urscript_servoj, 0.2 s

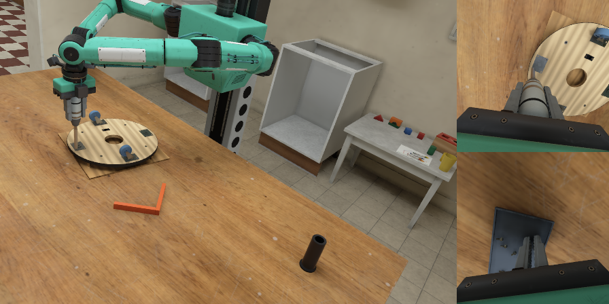R joints 70 87 -87 120 -100 76 -11, 418 -467 15, -1 0 -100, -71 71 1, 6. L joints 102 7 -109 50 -69 84 -50, 760 53 167, 0 -1 -100, -100 0 0, 35. Torso joints 535. Base. Camera 1305 999 752, -71 -47 -52, -63 75 19
servoj([1.2173, 1.5223, -1.5232, 2.0930, -1.7454, 1.3192, -0.1925]) # right
rq_move(241) # right
servoj([1.7753, 0.1245, -1.9067, 0.8794, -1.2122, 1.4627, -0.8679]) # left
rq_move(174) # left
set_torso([0.535])
set_base([0.000, 0.000, 0.0000])

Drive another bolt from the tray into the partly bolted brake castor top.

servoj([1.2159, 1.5216, -1.5245, 2.0912, -1.7453, 1.3170, -0.1936]) # right
rq_move(255) # right
servoj([1.7759, 0.1261, -1.9066, 0.8825, -1.2124, 1.4625, -0.8668]) # left
rq_move(255) # left
set_base([0.000, 0.000, 0.0001])
